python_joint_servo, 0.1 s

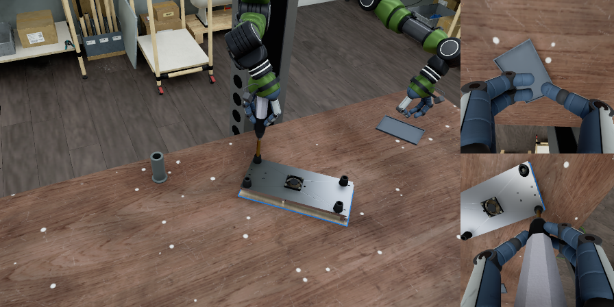R joints 44 -7 117 36 -89 122, 383 -422 965, 0 0 -100, -94 -34 0, 19, tips 0 -17 145, 12 17 145, -12 19 145. L joints -7 17 69 40 -92 81, 547 96 854, 0 0 -100, -26 -97 0, 9, tips 0 14 130, 12 -12 131, -12 -12 131. Torso joints 743. Base. Camera 1071 -1044 1683, -59 44 -68, 59 81 2
right.servo_j([0.768, -0.128, 2.047, 0.620, -1.561, 2.136])
right.gripper.move(0.019)
right.move_thumb(0.000, -0.017, 0.145)
right.move_index(0.012, 0.017, 0.145)
right.move_middle(-0.012, 0.019, 0.145)
left.servo_j([-0.114, 0.299, 1.208, 0.693, -1.612, 1.417])
left.gripper.move(0.009)
left.move_thumb(0.000, 0.014, 0.130)
left.move_index(0.012, -0.012, 0.131)
left.move_middle(-0.012, -0.012, 0.131)
torso.move(0.743)
base.move(0.000, 0.000, 0.000)

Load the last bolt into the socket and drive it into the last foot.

right.servo_j([0.768, -0.130, 2.039, 0.619, -1.554, 2.131])
right.gripper.move(0.004)
right.move_thumb(0.000, 0.010, 0.130)
right.move_index(0.012, -0.007, 0.133)
right.move_middle(-0.012, -0.003, 0.136)
left.move_thumb(0.000, 0.014, 0.129)
left.move_middle(-0.012, -0.012, 0.130)
